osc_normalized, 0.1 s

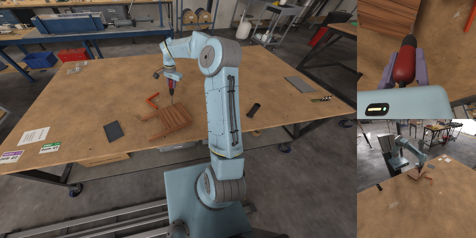R 622 106 228, -6 7 -100, 71 70 0, 30. Base. Camera 13 170 675, 60 -12 -79, -20 -98 0

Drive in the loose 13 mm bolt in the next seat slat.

[0.000, 0.000, 0.000, 0.000, 0.000, 0.000, 1.00, 0.000, 0.000, 0.000]
